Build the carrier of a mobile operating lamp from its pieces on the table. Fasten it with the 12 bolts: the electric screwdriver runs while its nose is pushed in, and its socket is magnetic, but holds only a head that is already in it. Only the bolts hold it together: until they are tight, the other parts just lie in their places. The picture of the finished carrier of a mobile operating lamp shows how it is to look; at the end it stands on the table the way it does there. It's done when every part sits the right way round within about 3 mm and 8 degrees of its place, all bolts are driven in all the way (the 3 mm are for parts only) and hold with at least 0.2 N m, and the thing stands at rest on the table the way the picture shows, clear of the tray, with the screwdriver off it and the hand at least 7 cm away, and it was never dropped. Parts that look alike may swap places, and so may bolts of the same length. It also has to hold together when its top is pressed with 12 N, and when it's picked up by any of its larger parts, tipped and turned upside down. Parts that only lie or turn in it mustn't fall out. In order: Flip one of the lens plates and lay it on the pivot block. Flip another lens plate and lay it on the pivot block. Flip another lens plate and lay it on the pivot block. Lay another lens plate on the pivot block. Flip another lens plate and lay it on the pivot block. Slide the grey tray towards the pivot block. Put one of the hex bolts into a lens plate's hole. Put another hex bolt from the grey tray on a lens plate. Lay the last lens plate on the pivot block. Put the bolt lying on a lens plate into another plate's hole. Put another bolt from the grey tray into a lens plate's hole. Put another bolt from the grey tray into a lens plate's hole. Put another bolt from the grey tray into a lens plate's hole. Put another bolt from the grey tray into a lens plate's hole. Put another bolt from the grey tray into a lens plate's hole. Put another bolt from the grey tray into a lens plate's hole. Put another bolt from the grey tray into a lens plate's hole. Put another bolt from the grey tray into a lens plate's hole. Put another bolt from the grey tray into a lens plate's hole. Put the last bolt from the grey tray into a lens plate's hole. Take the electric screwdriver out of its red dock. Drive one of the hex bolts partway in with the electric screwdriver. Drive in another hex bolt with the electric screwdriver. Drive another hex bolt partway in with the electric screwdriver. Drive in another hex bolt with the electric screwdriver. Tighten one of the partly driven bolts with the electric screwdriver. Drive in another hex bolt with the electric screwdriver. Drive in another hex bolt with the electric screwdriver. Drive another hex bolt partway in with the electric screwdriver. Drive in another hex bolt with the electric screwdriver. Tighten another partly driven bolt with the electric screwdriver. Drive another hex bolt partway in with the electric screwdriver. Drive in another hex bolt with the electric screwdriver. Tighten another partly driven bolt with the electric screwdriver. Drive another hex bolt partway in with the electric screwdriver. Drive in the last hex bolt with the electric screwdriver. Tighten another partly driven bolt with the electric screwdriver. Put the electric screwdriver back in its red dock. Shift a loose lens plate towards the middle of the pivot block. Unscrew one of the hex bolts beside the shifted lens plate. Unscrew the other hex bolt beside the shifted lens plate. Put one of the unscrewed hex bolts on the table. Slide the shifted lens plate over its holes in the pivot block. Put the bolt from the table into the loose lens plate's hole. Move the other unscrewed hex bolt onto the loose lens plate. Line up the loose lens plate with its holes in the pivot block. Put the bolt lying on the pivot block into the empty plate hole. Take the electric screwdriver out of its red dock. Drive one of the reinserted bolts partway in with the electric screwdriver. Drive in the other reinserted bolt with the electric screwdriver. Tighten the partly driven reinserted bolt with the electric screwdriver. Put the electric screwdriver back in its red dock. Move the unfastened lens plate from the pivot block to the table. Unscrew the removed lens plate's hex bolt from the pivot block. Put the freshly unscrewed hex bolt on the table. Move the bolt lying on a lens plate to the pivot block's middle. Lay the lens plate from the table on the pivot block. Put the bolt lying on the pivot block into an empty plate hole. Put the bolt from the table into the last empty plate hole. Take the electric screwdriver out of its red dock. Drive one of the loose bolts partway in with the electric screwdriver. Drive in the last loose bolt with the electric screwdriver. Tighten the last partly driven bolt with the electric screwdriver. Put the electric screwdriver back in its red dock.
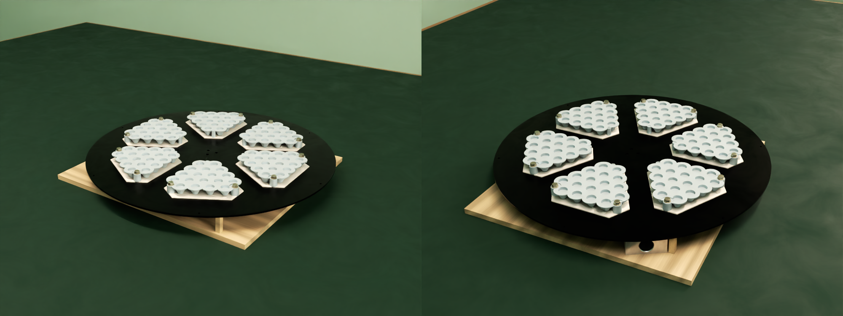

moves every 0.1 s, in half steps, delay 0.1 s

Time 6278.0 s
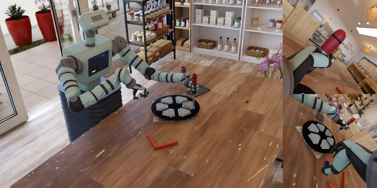C529 R484713618502600501598498521018t514518591i514560592m505536562e400692578 L561709624452497412412502548000t530445585i517470560m505471559e501719717

hold
hold
hold
hold
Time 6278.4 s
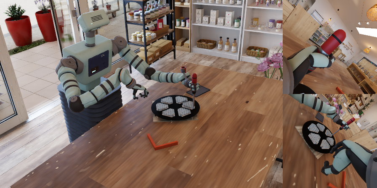C529 R484713618502600501598498521018t514518591i514560592m505536562e400692578 L561709624452497412412502548000t530445586i517470560m505471559e501719717

hold
hold
hold
hold
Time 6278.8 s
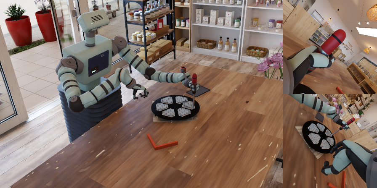C529 R484713618502600501598498521018t514518591i514560592m505536562e400692578 L561709624452497412412502548000t530445586i517470560m505471559e501719717

hold
Lm500491488
hold
hold
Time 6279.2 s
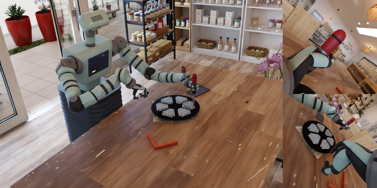C529 R484713618502600501598498521018t514518591i514560592m505536562e400692578 L561709624452497412412502548000t530445586i517470560m505471559e501719717

hold
hold
hold
hold
